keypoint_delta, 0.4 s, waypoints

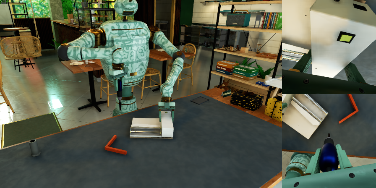R -135 435 1130, 0 100 0, -64 0 -77, 35. L 168 682 1162, -2 87 -50, 100 0 -5, 70. Base. Camera 1505, 0 39 92, 100 0 0

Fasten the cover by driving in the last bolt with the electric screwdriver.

R500498501494501491507501507 L498500501489500499510500499 B500499500
